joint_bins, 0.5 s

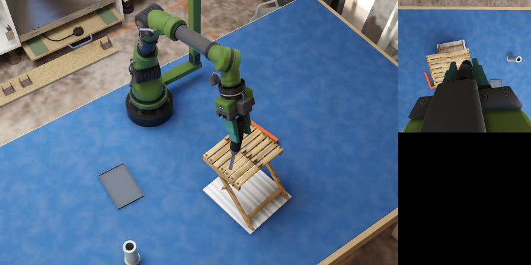R joints 14 14 24 68 -39 93 -30, 482 14 390, 39 -5 -92, 15 -98 11, 34. Camera 1139 -574 1605, -48 33 -81, 57 82 0

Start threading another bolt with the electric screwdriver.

144 128 126 131 156 124 115 1
